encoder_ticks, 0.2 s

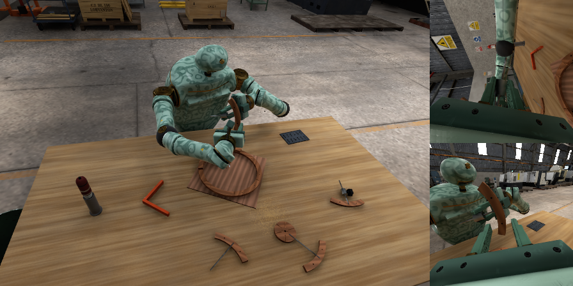R joints 110 26 -65 51 -70 139 -137, 577 -115 1059, -63 77 -10, 74 64 20, 42. L joints 93 23 -54 119 -111 46 -114, 480 -102 1049, 8 -99 -10, 32 12 -94, 23. Torso joints 117. Base. Camera 1141 -626 1631, -60 44 -66, 55 83 6
3302,2346,1305,2631,1254,3625,485,42,3106,2312,1438,3408,780,2571,748,23,117,0,0,2048

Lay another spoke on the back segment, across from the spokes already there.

3301,2351,1307,2637,1256,3621,489,42,3108,2309,1436,3408,774,2572,752,14,117,3,13,2069
